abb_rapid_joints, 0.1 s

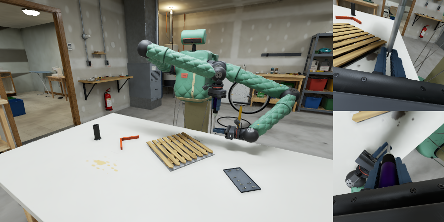R joints 107 -7 -104 100 -76 71 -44, 528 337 243, 0 1 -100, -56 -83 -1, 30. L joints 1 74 -29 111 -20 61 -110, 527 347 93, -2 -100 -6, -100 2 0, 10. Torso joints 669. Base. Camera 1536 539 539, -83 -46 -31, -48 88 0
T_ROB_R: MoveAbsJ [106.8,-6.5,-104.1,100.0,-76.3,71.4,-43.9], vmax, fine, tool0;
T_ROB_R: g_MoveTo 29.7;
T_ROB_L: MoveAbsJ [0.9,73.8,-29.4,111.4,-20.3,60.9,-110.0], vmax, fine, tool0;
T_ROB_L: g_MoveTo 10.2;
Set_torso [669.0];
Set_base [0.0,0.0,0.0];

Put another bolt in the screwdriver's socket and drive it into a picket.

T_ROB_R: MoveAbsJ [106.8,-6.5,-104.0,100.0,-76.2,71.5,-43.9], vmax, fine, tool0;
T_ROB_R: g_MoveTo 19.4;
T_ROB_L: MoveAbsJ [0.8,73.7,-29.4,111.3,-20.1,61.1,-110.0], vmax, fine, tool0;
T_ROB_L: g_MoveTo 6.9;
